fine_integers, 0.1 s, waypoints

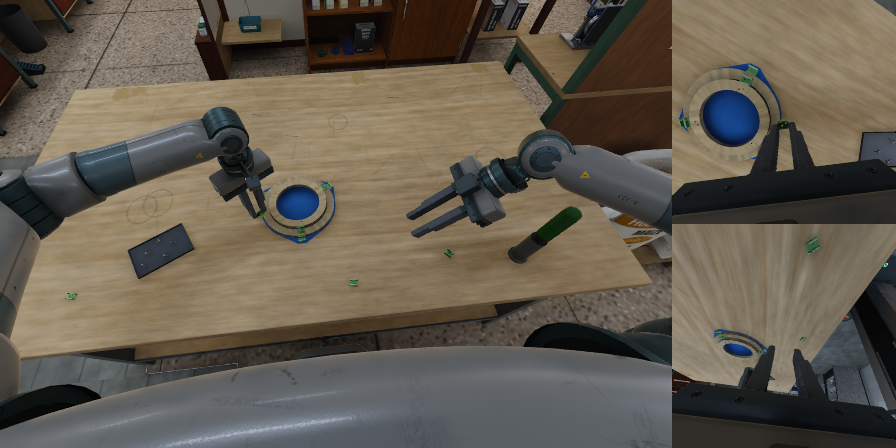R 421 -221 152, 0 64 -76, -100 0 -1, 34. L 556 150 67, -1 1 -100, -59 81 1, 19. Camera 122 -9 701, 50 -6 -86, -11 -99 0
42066,-22145,15175,-18176,18097,6559,3393,55577,15038,6743,9730,-29761,-177,1901

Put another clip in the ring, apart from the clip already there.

42046,-22087,15157,-18171,18095,6564,3393,64732,13485,5782,15419,-27404,-136,969
